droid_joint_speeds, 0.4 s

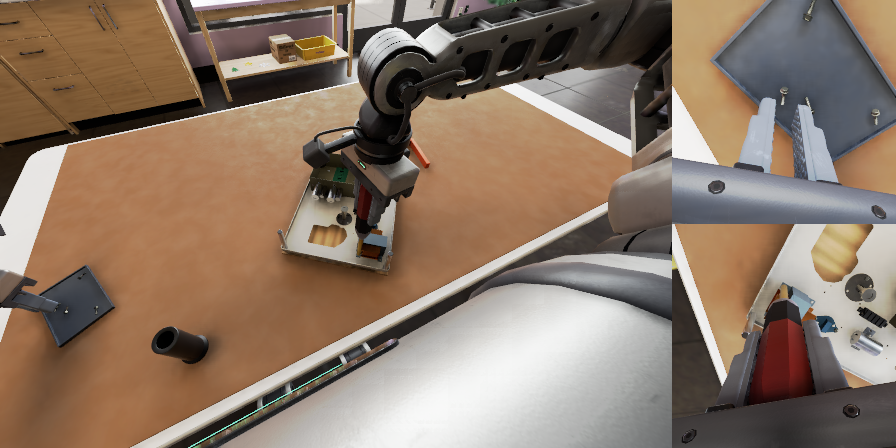R joints 109 57 -108 134 -84 80 -20, 313 -186 940, 0 2 -100, 100 9 0, 31. L joints 68 62 -84 77 -97 74 -14, 468 424 795, 0 0 -100, -48 -88 0, 15. Torso joints 385. Base. Head -25 54. Camera 105 -30 1249, 53 -25 -81, -42 -91 0

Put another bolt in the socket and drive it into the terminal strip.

[0.00, 0.00, 0.00, 0.00, 0.00, 0.00, 0.00, 1.00, 0.00, 0.00, 0.00, 0.00, 0.00, 0.00, 0.00, 0.86, 0.000, 0.000, 0.000, 0.000, 0.00, 0.00]
